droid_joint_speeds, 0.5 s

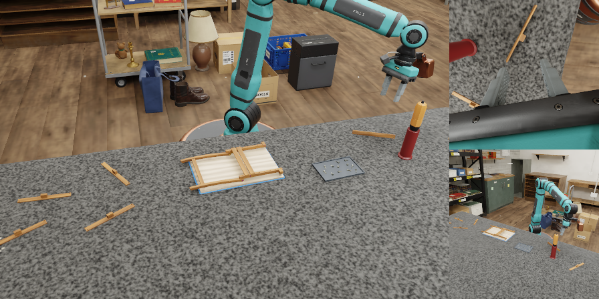R joints -31 3 101 -8 81 -57, 595 278 158, -1 -18 -98, -100 2 0, 48. Base. Camera 1378 -928 855, -69 43 -58, 53 85 0

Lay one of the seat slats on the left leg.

[-0.02, -0.07, 0.32, -0.20, -0.42, -0.98, 0.70, 0.000, 0.000, 0.000]
